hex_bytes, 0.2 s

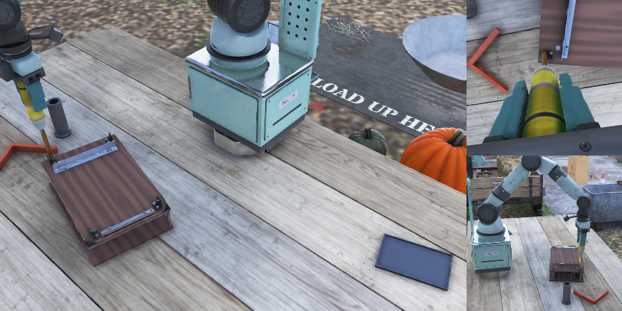R -449 622 903, 1 100 1, 75 0 -66, 36. Camera 871, -1 66 75, 100 1 0

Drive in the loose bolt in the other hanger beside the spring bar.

800800800800800800FC3
